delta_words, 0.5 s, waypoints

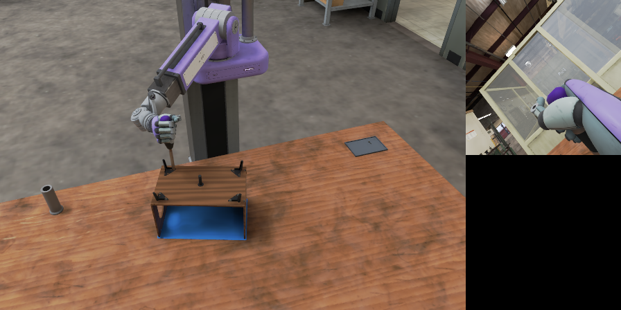R -167 675 956, 96 -12 -24, -26 -31 -91, 0, tips 36 65 102, 19 32 73, 5 29 74, -9 26 69, -20 27 68. Base. Camera 1031, -2 64 77, 100 3 0

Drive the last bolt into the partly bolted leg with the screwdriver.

R left 1 down 4 near 2 tipright 1t498503499i501500494m501500499r500503484l503501485 B500500500
